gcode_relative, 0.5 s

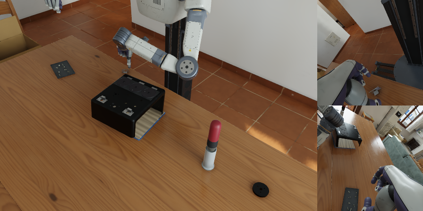R 441 -329 1072, 0 1 -100, 64 77 0, 22, tips 17 21 106, 17 72 107, 6 43 74, -10 40 66, -21 39 59. L 282 -27 842, -2 -2 -100, 68 73 -2, 40, tips 15 -9 125, 15 -84 125, 6 -44 74, -10 -40 66, -21 -39 60. Base. Camera 1077 908 1611, -55 -50 -66, -67 74 0

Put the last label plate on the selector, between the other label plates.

T1 G91 G1 X0.0 Y0.0 Z0.0 A0.0 B0.0 C0.0 S21.8
T2 G91 G1 X-2.2 Y-16.6 Z-39.7 A0.1 B0.0 C1.5 S10.8
T2 M100 (thumb) -0.1 -14.3 0.1
T2 M100 (index) 0.0 15.1 0.1
